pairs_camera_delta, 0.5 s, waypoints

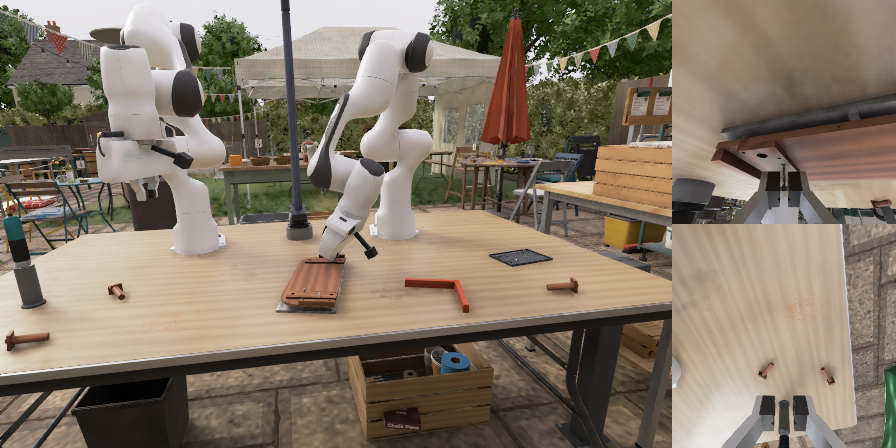R -398 -65 738, 3 97 25, -14 25 -96, 15. L -5 88 1002, -34 83 44, -43 28 -86, 6. Camera 380, -3 -97 -25

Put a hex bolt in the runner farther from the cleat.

R: position x=+0 y=+0 z=+0 | L: position x=+1 y=+3 z=+1 rotation rx=-0.3 ry=+0.1 rz=-0.4 grip=-6
